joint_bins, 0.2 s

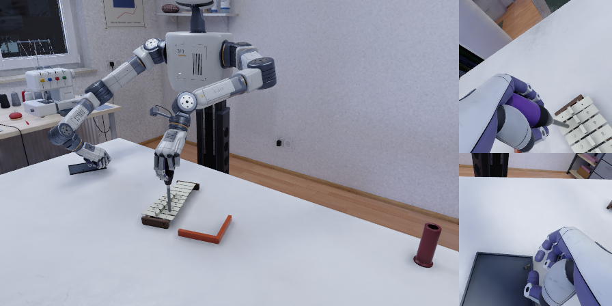R joints 52 32 -63 50 95 -100 -99, 494 -273 15, -29 -15 -95, -47 88 0, 7, tips 17 32 107, 18 63 108, 6 43 75, -10 40 66, -21 39 59. L joints 85 34 -100 72 61 -51 52, 720 210 170, -1 1 -100, -100 0 1, 27, tips 14 -23 124, 24 -65 125, 6 -65 125, -10 -44 56, -22 -42 51. Torso joints 726. Base. Camera 1510 714 617, -87 -33 -38, -36 93 1

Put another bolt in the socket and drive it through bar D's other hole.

128 128 128 128 128 128 128 17 128 128 128 128 128 128 128 128 128 128 128 128 128 128 128 128 128 128 127 128 128 128 33 128 128 128 128 128 128 128 128 128 128 128 128 128 128 128 128 128 128 128
